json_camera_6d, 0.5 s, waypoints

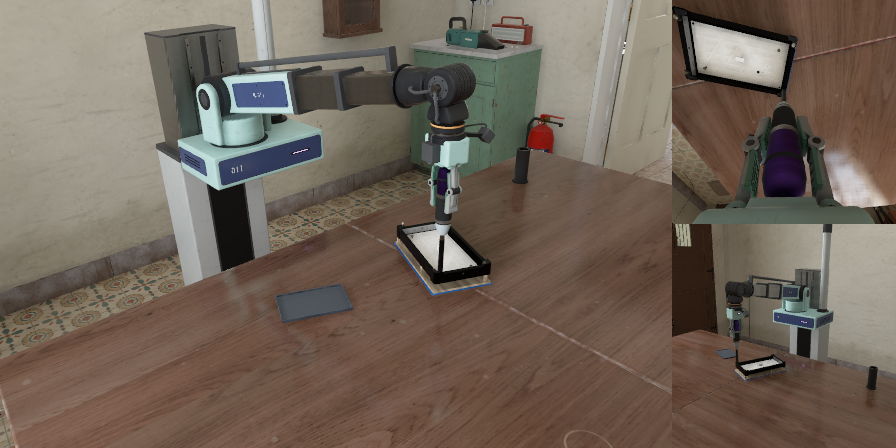R 213 -44 1071, 4 90 44, 47 37 -80, 32. Base. Camera 658, -5 -89 -44
{"arm": {"position": [0.213, -0.044, 1.071], "rotation": [0.882, -0.239, 0.406, 0.469, 0.371, -0.801], "gripper": 0.032}, "base": [0.000, 0.000, 0.000]}

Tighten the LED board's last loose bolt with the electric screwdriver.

{"arm": {"position": [0.216, -0.063, 1.064], "rotation": [0.881, -0.253, 0.400, 0.470, 0.368, -0.802], "gripper": 0.023}, "base": [0.000, 0.000, 0.000]}
